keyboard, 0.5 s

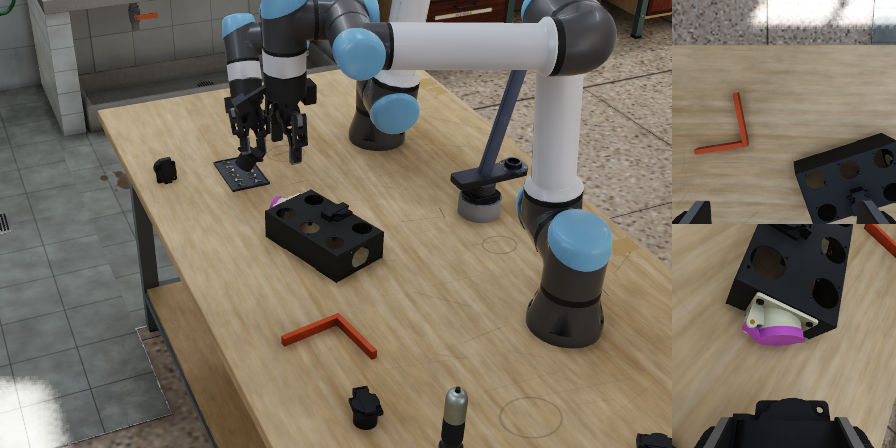R -170 1037 1881, 14 83 -53, -47 -42 -78, 62. L -76 821 1491, 0 100 0, -41 0 91, 85. Camera 1946, 1 55 83, 100 -2 0

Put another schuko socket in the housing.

R> d53 r14 s97 i7 e8 l15 x14
